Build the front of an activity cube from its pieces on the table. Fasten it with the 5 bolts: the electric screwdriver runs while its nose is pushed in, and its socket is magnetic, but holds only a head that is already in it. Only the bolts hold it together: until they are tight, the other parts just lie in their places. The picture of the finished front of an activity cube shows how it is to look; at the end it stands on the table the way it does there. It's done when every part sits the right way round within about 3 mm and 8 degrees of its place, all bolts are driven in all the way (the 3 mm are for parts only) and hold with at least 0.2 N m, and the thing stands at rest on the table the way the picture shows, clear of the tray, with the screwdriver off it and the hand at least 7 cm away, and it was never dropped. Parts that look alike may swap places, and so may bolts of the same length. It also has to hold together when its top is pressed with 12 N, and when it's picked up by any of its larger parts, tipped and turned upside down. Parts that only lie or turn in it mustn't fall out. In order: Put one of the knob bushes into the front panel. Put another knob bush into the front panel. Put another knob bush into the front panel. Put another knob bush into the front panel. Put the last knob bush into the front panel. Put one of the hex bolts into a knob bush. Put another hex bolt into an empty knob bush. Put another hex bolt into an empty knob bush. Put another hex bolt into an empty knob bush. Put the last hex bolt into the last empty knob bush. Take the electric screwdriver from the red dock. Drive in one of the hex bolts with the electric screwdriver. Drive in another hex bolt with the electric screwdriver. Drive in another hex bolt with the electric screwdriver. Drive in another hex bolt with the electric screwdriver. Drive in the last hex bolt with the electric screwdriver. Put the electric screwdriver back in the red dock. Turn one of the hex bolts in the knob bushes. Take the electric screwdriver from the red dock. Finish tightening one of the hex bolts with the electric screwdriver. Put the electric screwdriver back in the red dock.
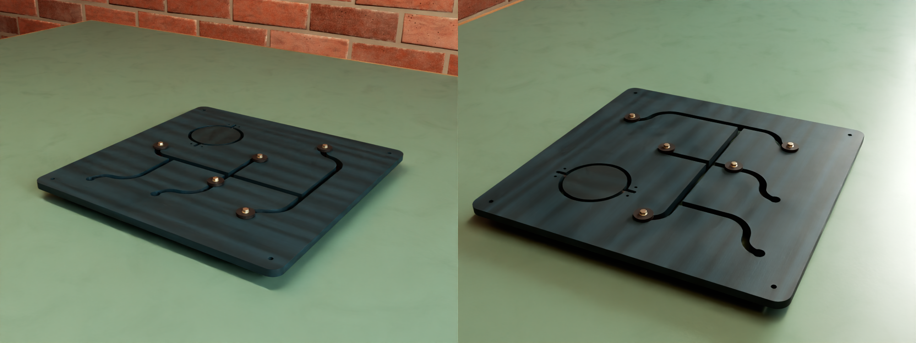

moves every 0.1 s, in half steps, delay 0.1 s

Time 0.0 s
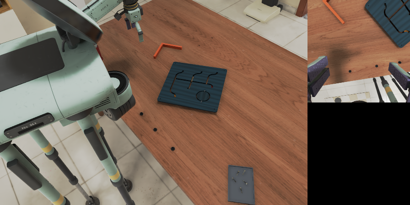C549 R456688521500600500542500409120e384662479

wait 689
R500498500
R500492500e501488496
R500482500e502474491
R500476500e503468487
R500470500e505468487
R500458502
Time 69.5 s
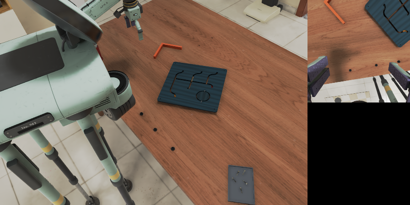C549 R456684521500600500542500409120e384657478

R498448502e515484505
R500454500
R502466500e512496509
R502482500
R500494500
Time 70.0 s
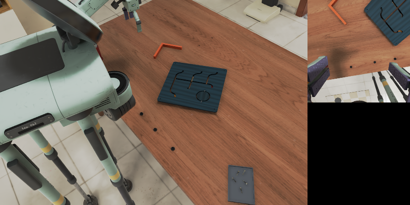C549 R456673521500600500542500409120e388653479

hold
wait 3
B497503502
B491508505
B483516509
B475523513
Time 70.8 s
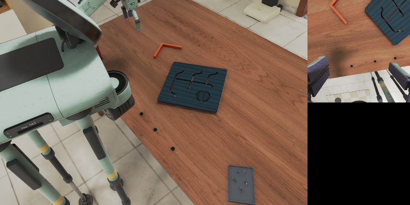C549 R454672522500600500542500409120e386653479

B469528517
B464533520
R498500500 B460536522
B456539524
B455540525
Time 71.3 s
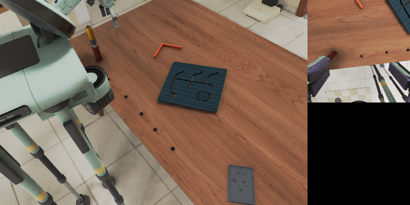C549 R419673534500600500549500413120e350653487

B457539524
B459538523
B461535521
B466531519
B472525515
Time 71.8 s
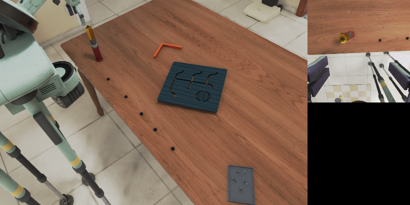C549 R380673544500600500555500417120e320653491

B478520512
B486513508
B494506504
hold
hold
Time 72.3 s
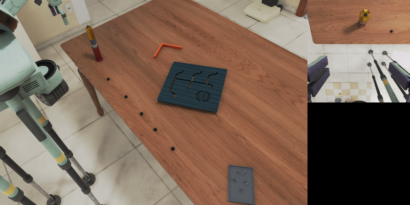C549 R361672547500600500559500419120e303653492

hold
hold
hold
hold
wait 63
R505502495500498500460
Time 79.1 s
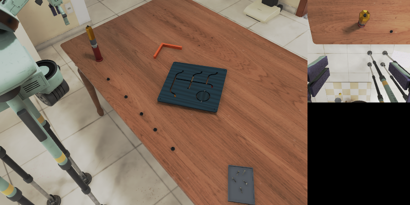C549 R362672547500600500559500419120e304653492

R520510479502492500460
R538520461502486498460
R555526442501482496460
R566530430503478495460
R567532425503476495460
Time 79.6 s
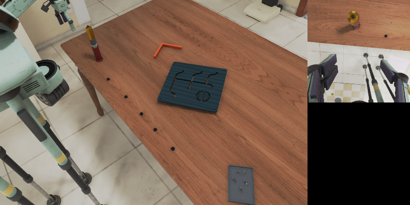C549 R371677538501600502567500426087e302653491

R569534423503474495460e500504502
R569532423503474495460
R567532425503474495460e511496512
R569534423503474495500e519496520
R569536425503474495500e528500533
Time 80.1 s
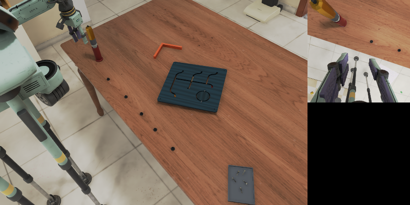C549 R389686518503600507583501444042e303652491

R567534425503474495500e537502545
R567532425503474495500e550504556
R571532422505474497500e567498559
R573534424505474497500e585500567
R573536424503474497500e599494566
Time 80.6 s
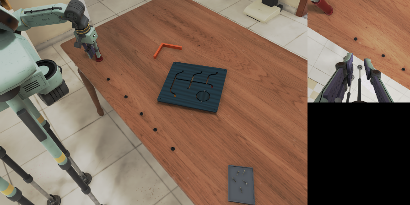C549 R407695497504599513594501466025e315652503

R569536427503476497500e610490561
R569536425503476497500e628498559
R569536427503474497500e646504555
R571536424504474499500e654496537
R569534427506474499500e659500521
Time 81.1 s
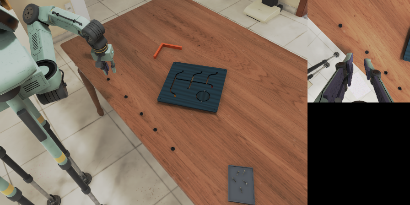C549 R425705478501598518599501489025e347650519

R571532424505474497500e661506506
R571532424503474497500e656500491
R569534425504474499500e650502476
R570538429506476499500
R565546434504478499500
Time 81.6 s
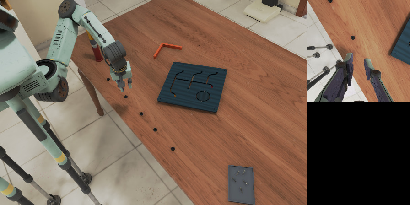C549 R444714458496597523599501512025e389649518

R558554442504480499500e608530463
R543564455502484500500e591554477
R528570471502490500500
R517572484500494498500e532504480
R506572492500498498500e513470475
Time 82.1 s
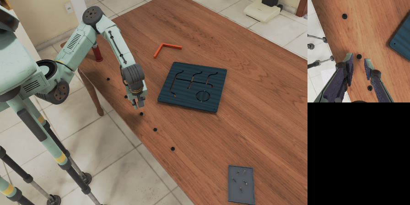C549 R455730446492596525596501527025e416656509

R502560500e504454470
R500544502e502460475
R500520502
hold
hold
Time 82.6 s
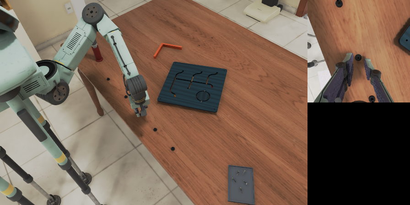C549 R456742445493596526596500527025e419648502

R500500500
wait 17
R500502500500500500490
R500512500
R498522498
R498526498
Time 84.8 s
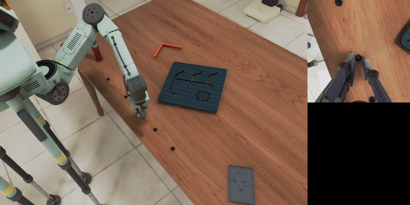C549 R456744445493596525596500527015e420650503

R500522498
R500512498
R500504500500500500485
hold
hold
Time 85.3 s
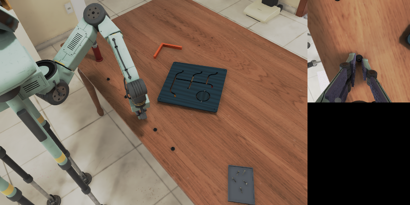C549 R455747445493596525596500527009e421648500

hold
hold
hold
hold
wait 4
Re495454470
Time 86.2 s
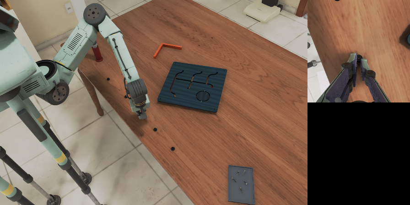C549 R455747445493596525596500527008e421648500

hold
hold
hold
hold
hold
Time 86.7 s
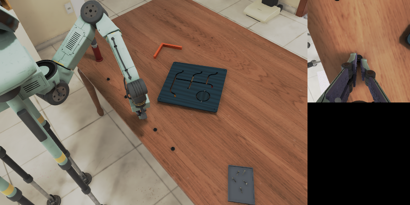C549 R456747445493596525596500527008e420642497

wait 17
R500498500
R500490500e496506509
R500482502494498501500e484518528
R501476504482492502500e465536555
R502478508466488506500e445568584
R503482512452482507500e425600601
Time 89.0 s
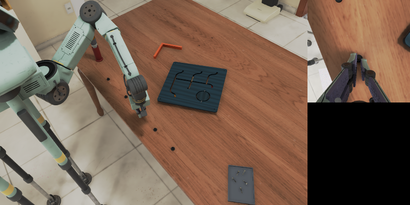C549 R456744445492598520596502529008e417646502

R503490514442478507500
R501496514438476506500
R501498514435476503500
R501498512436478500500
R499500513438478498500
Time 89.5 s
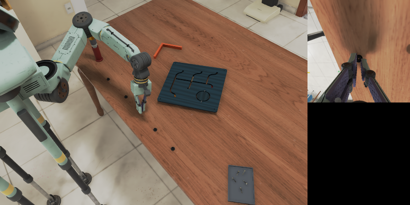C549 R456741449488594467588525540008e393672525

R497502513438478498500
R496504511438478496500
R496506511439478493500
R496510509449480491500
R497516505461484492500e442600472
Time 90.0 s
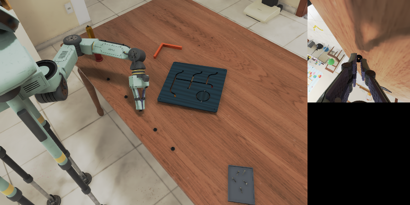C549 R455742452505557418581546536008e364711527

R498518500477492497500
R500512500490498500500
hold
hold
hold
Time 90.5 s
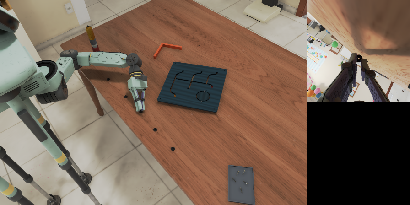C549 R455745452510543410580549533008e360720524

hold
hold
R500504500
R500508500
R500508500
R500506500
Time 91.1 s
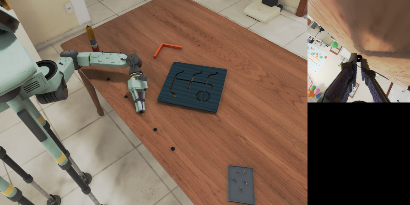C549 R455746452510543410580549533008e360720524

R498504500
R498504500
R500504500
R502504500
R500504500
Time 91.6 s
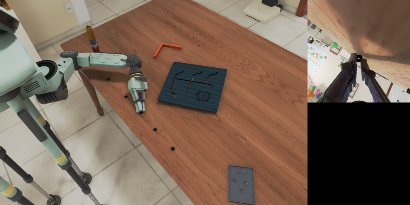C549 R455747453510543411580549533008e360721524

R500500500
hold
hold
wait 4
R499502504
R498504509500500500514
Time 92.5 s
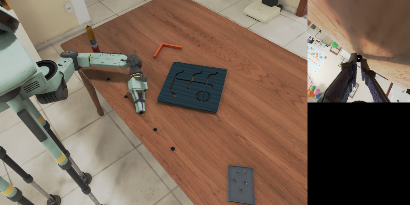C549 R455747453510543410580549533008e360721524

R497506513500500500508
R496506519
R493502522
R491502525502498500508
R491498525
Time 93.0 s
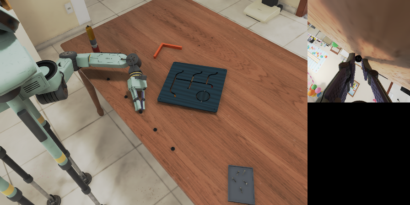C549 R454747456511542410581549533015e358722524

R493494522502500502500
R496492519
R498490511
R497492505
hold
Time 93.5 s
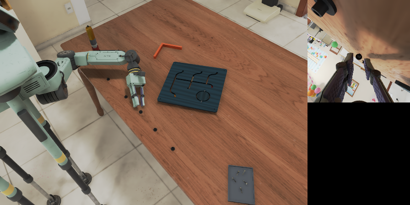C549 R452745461511543410580549534024e356720524

hold
hold
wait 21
R502496500506502501500
R502484498516504500500
R501478494533508503500
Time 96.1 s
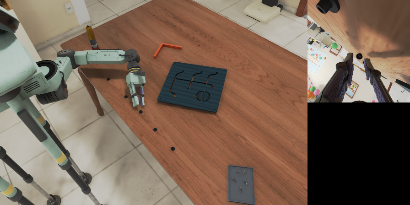C549 R453745461510546412581548534024e356719524

R501480487550514503500
R503484485559518505500
R504486483563522506500e588364515
R504488483563524506500
R504488481563526508500
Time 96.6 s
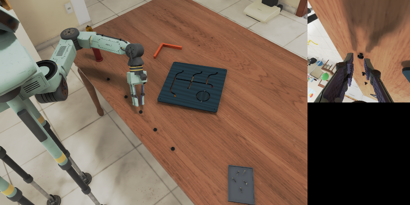C549 R453740457496583444585532541024e371692530

R504488481562526511500
R506490482562526512500
R506494482561528515500
R506496482562530519500e633418410
R506496482560530521500
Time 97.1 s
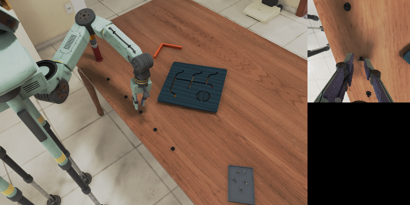C549 R455738452476597507592520532024e410659513

R506496482558528522500
R507500484559526524500
R507502484557526526500
R507506484555524526500
R505516485553522525500e583520377
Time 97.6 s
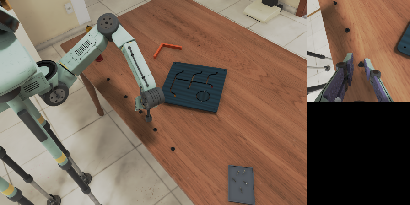C549 R456737448465572560594527522024e440656483

R502528489546518520500e564516383
R501538494530512514500
R500538498514506507500
R500522500
hold
